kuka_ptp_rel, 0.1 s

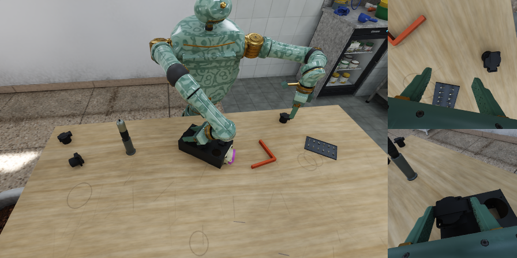R joints 113 -10 -142 59 -104 141 123, 474 -137 108, -50 -66 -56, -80 61 0, 62. L joints 86 73 -63 115 135 -127 140, 446 369 178, 0 0 -100, -81 59 0, 71. Torso joints 233. Base. Camera 1100 -197 797, -69 9 -72, 12 99 1

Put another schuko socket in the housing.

R: PTP_REL {A1 -0.40, A2 -0.31, A3 -0.25, A4 -0.70, A5 -0.06, A6 0.09, A7 -0.35}
R: GRIP(52.3)
L: PTP_REL {A1 -0.09, A2 -0.05, A3 0.01, A4 -0.18, A5 -0.10, A6 0.06, A7 -0.18}
